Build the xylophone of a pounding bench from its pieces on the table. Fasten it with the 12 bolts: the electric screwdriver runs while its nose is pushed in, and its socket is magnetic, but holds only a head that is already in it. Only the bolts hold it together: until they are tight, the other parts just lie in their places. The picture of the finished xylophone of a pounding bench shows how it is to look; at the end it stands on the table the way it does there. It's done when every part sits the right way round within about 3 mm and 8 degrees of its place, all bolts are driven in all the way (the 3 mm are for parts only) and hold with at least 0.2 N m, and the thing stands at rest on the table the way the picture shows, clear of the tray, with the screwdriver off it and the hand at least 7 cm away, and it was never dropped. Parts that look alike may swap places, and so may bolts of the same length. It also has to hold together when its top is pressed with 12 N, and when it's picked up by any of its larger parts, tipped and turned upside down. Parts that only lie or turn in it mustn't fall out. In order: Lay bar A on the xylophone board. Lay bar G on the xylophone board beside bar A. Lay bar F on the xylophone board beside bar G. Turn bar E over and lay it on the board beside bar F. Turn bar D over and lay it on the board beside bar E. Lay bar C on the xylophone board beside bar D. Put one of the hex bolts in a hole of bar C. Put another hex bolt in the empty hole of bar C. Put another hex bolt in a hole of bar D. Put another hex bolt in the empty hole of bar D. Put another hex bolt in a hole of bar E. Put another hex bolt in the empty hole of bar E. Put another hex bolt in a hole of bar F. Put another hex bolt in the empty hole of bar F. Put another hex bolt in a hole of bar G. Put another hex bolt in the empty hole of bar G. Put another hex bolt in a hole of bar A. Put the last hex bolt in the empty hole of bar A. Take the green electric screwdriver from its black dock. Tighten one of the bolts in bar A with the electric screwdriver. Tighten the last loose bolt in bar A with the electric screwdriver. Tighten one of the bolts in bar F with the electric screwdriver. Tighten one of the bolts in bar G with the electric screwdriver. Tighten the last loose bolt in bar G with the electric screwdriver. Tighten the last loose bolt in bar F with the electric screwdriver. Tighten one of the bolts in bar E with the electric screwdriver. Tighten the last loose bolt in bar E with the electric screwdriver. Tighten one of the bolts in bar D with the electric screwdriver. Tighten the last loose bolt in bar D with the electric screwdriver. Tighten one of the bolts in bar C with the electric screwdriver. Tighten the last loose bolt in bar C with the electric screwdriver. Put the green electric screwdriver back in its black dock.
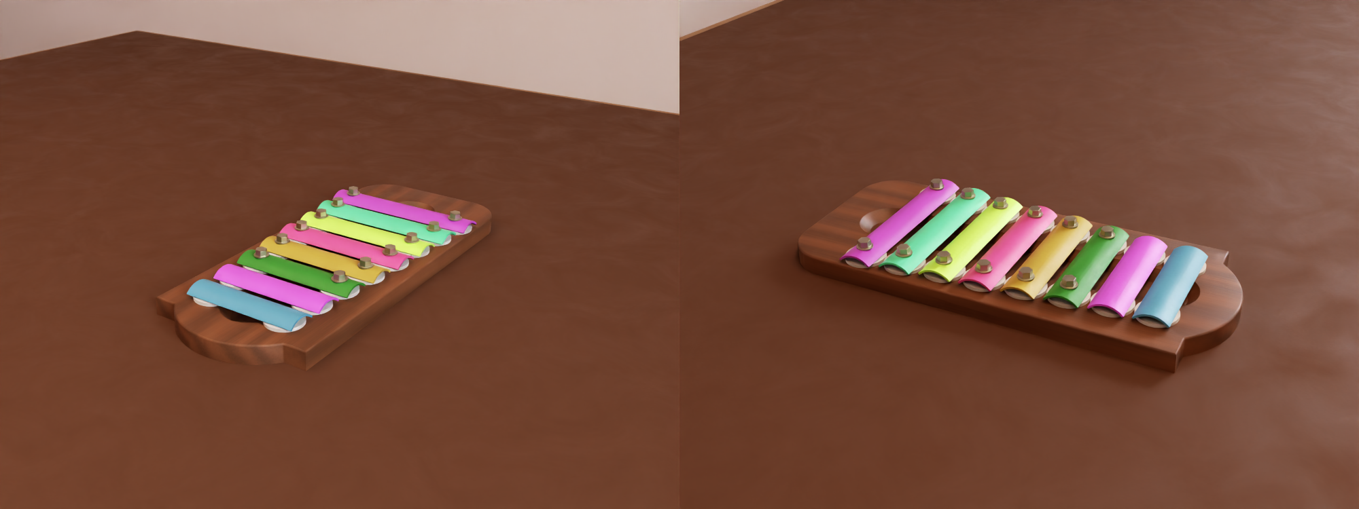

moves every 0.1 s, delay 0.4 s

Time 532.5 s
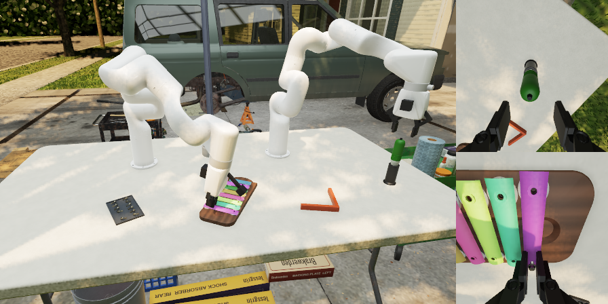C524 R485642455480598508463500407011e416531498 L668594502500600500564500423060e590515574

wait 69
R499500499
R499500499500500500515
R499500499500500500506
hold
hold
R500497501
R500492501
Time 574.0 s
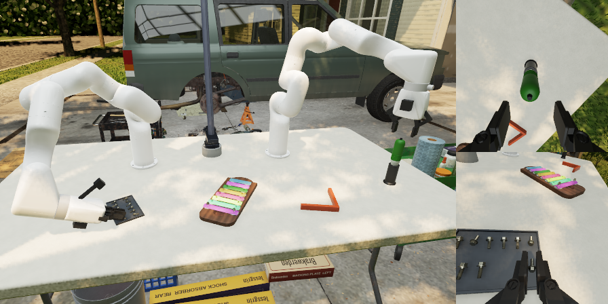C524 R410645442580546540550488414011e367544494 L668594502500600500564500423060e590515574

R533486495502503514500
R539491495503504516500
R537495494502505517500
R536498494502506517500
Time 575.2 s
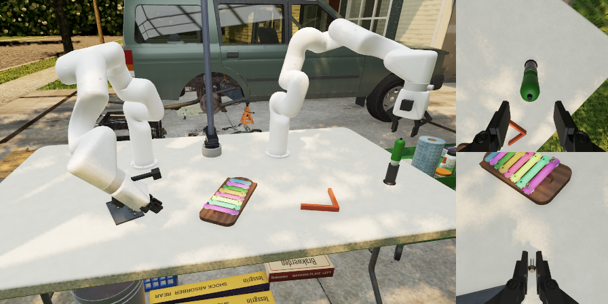C524 R444633437554577533533517407011e393526502 L668594502500600500564500423060e590515574

R535502506498508516500
R537502508498509516500
R538501509497509515500
R536501509496509515500
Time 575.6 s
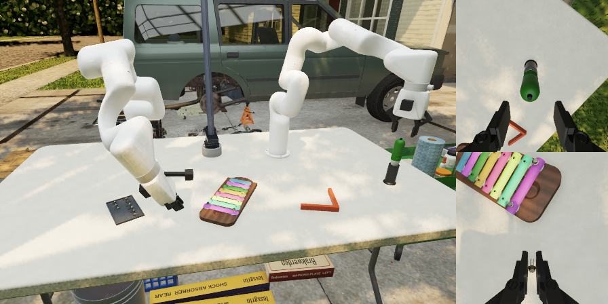C524 R461632437537588528516524404011e403524505 L668594502500600500564500423060e590515574

R538501511496509515500
R537502514496509515500
R534503515496509515500
R535505517495509515500
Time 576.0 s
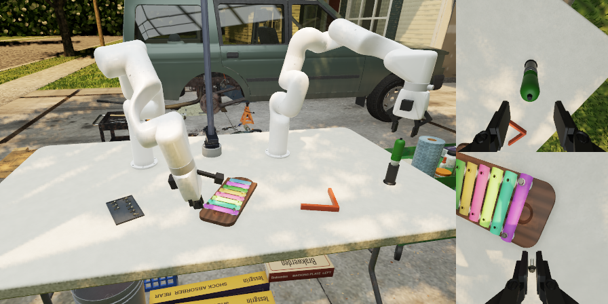C524 R477633440519596522498523403011e414525505 L668594502500600500564500423060e590515574

R535505517494509514500
R533505516495508513500
R528505512495507511500
R519506507496505508500
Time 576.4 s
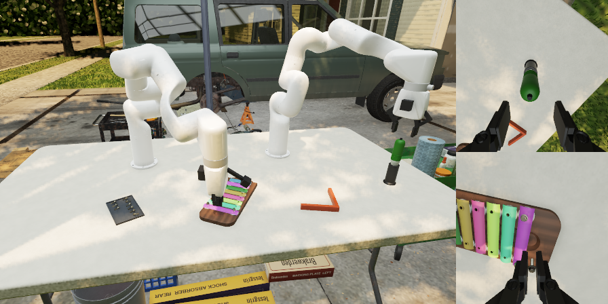C524 R493634445500599516480515403011e426528506 L668594502500600500564500423060e590515574

R510507503498503504500
R504506501
hold
hold
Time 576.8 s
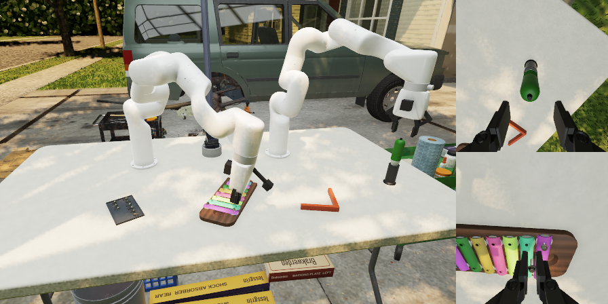C524 R507636452482598509466503406011e439536507 L668594502500600500564500423060e590515574

hold
hold
hold
hold
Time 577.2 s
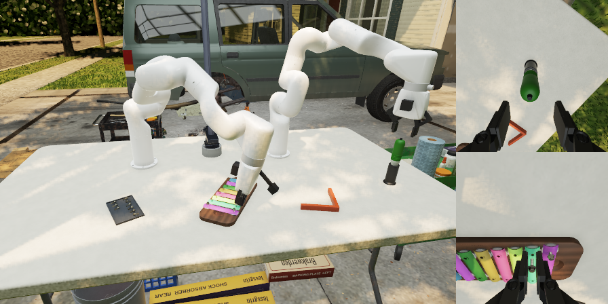C524 R510638453479597508463500407011e443539507 L668594502500600500564500423060e590515574

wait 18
R499502499
R498504499
R497506499
R499504500500500499500
R500503500
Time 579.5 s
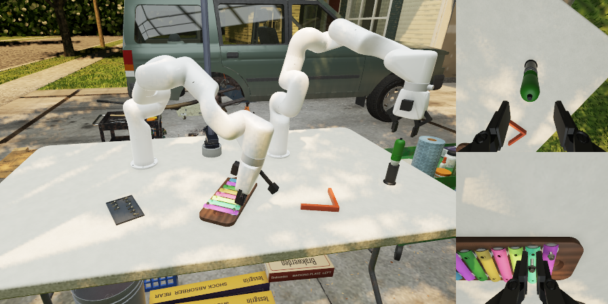C524 R510638453479597508463500407011e443539507 L668594502500600500564500423060e590515574

R501501499
R501501499
R502501500
hold
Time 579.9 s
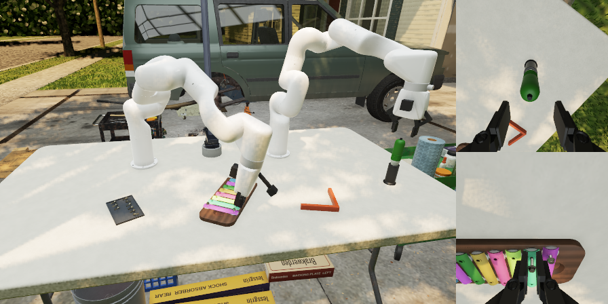C524 R509640452479597508463500407011e442539506 L668594502500600500564500423060e590515574

R500501501
R499502501
hold
R499500499
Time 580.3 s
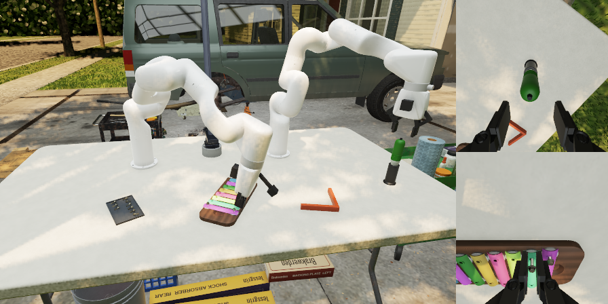C524 R510640452479598508463500407011e443540506 L668594502500600500564500423060e590515574

R500499499
hold
R501500500
R501500501
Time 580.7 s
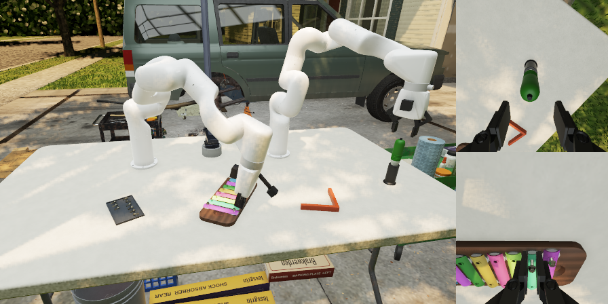C524 R510641452479598508463500407011e443540506 L668594502500600500564500423060e590515574

R500501501
hold
R500502499
R500503499
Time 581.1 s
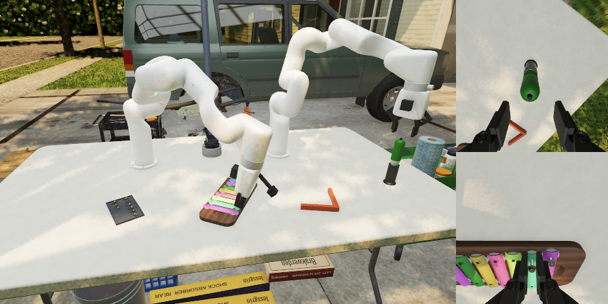C524 R510641452480598508463500407011e443540506 L668594502500600500564500423060e590515574

R500504499
R501503500
hold
hold
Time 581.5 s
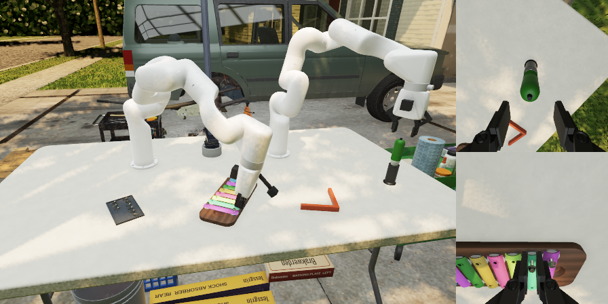C524 R510642452480598508463500407011e443540506 L668594502500600500564500423060e590515574

hold
hold
hold
hold
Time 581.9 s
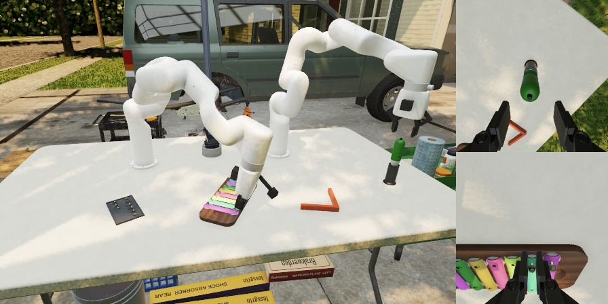C524 R510642452480598508463500407011e443540506 L668594502500600500564500423060e590515574

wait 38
R500500500500500500514
R500500500500500500506
hold
hold
hold
R499496499
R498490499
R495484500501499499500
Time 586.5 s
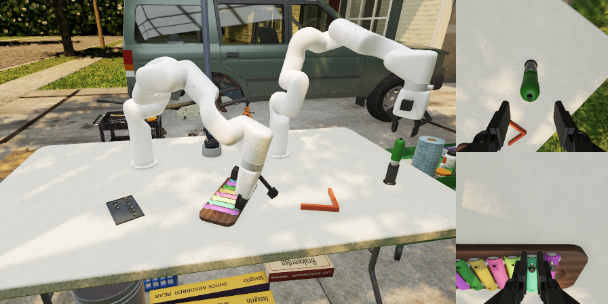C524 R510642452480598508463500407016e443540506 L668594502500600500564500423060e590515574

R489482502502497497497
R478480502504495493500
R467480504506493489500
R460481503506492487500
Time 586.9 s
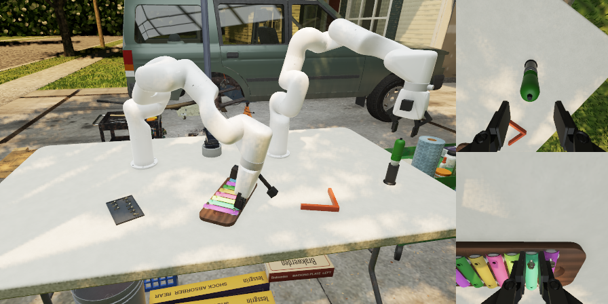C524 R509641452480598508463500407017e442539506 L668594502500600500564500423060e590515574

R459484503506491486500
R460486503507491486500
R459488503506492486500
R460490504506491486500
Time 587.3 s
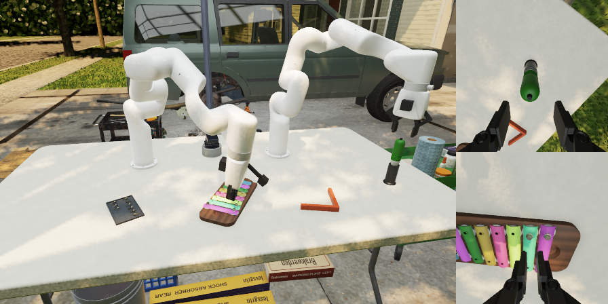C524 R500632453489599512471508405014e432529509 L668594502500600500564500423060e590515574

R458492504505491485500
R458493504505491485500
R461495504504492485500
R462498504504492485500
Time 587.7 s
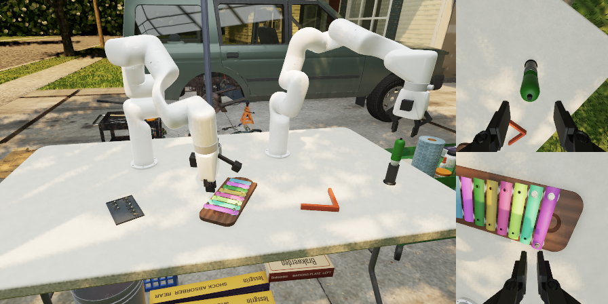C524 R483625455507598520487521403014e417519516 L668594502500600500564500423060e590515574

R460499503504492484500
R459499504503492484500
R459499504502492484500
R460502505502492484500
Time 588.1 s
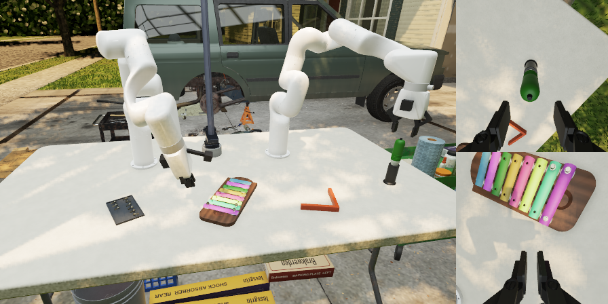C524 R465622457526593528506527404014e408514524 L668594502500600500564500423060e590515574

R458506504502493484500
R460509504502493484500
R461510503501494484500
R457512503500494483500
